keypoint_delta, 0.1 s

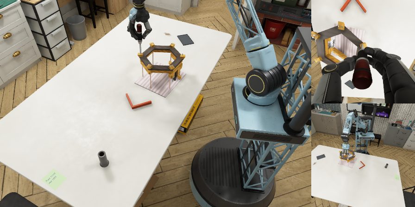R -93 810 1325, -1 100 1, -91 -1 41, 16, tips 0 -24 174, 30 10 175, 0 15 177, -30 95 176. Base. Camera 1154, 0 73 68, 100 0 0

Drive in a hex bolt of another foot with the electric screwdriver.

R500503500487499506513500494t500519492i500490496m500479490r500500500 B500500500
